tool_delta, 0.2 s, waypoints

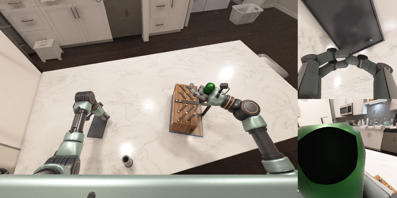R 191 457 381, -83 1 56, 56 2 83, 0, tips 0 6 136, 12 -31 59, -12 -31 61. L -287 758 371, 10 99 6, -78 4 63, 0, tips 0 5 128, 12 -5 129, -12 -5 129. Base. Head 0 56. Camera 785, 0 83 56, 100 0 0

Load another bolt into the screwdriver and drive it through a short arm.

R521496524499499500500t500507496i497542461m503542459 L486487493507504486501i500499499m500500499 B500500500 E500500
